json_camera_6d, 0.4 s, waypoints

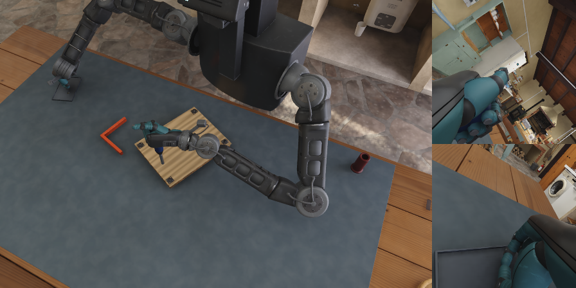R -710 -271 1567, -2 52 85, -69 -63 37, 0, tips 18 38 106, 20 51 108, 7 44 67, -10 41 60. L -227 -83 1036, -64 -69 35, 76 -50 41, 0, tips 55 -100 78, 22 -33 63, 5 -31 64, -11 -29 62. Base. Camera 1172, 0 -54 -84
{"right": {"position": [-0.710, -0.271, 1.567], "rotation": [-0.727, 0.577, -0.373, -0.686, -0.628, 0.366], "gripper": 0.000, "thumb": [0.018, 0.038, 0.106], "index": [0.020, 0.051, 0.108], "middle": [0.007, 0.044, 0.067], "ring": [-0.010, 0.041, 0.060]}, "left": {"position": [-0.227, -0.083, 1.036], "rotation": [0.107, -0.527, -0.843, 0.760, -0.503, 0.411], "gripper": 0.000, "thumb": [0.055, -0.100, 0.078], "index": [0.022, -0.033, 0.063], "middle": [0.005, -0.031, 0.064], "ring": [-0.011, -0.029, 0.062]}, "base": [0.000, 0.000, 0.000]}

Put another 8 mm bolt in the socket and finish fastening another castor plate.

{"right": {"position": [-0.710, -0.282, 1.550], "rotation": [-0.727, 0.576, -0.373, -0.686, -0.628, 0.367], "gripper": 0.000, "thumb": [0.018, 0.041, 0.104], "index": [0.020, 0.049, 0.106], "middle": [0.007, 0.044, 0.067], "ring": [-0.010, 0.041, 0.060]}, "left": {"position": [-0.227, -0.083, 1.035], "rotation": [0.103, -0.530, -0.841, 0.761, -0.503, 0.411], "gripper": 0.000, "thumb": [0.055, -0.100, 0.078], "index": [0.022, -0.035, 0.062], "middle": [0.005, -0.034, 0.059], "ring": [-0.011, -0.031, 0.060]}, "base": [0.000, 0.000, 0.000]}
